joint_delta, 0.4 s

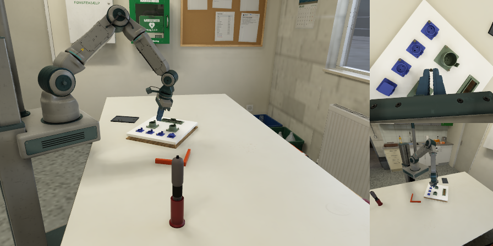R joints -9 46 -31 108 -134 -53 -34, 511 -63 101, -11 28 -95, 32 92 23, 6. Torso joints 546. Base. Camera -253 -1186 569, 60 72 -34, 77 -64 2

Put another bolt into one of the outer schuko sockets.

R477562421478505520685494
